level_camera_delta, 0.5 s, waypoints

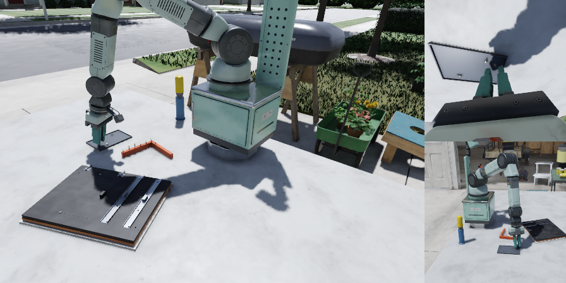R -413 492 888, -22 97 7, -27 1 -96, 16. Camera 527, 1 48 88, 100 -3 0

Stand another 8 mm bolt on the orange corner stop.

R501503499502497511498
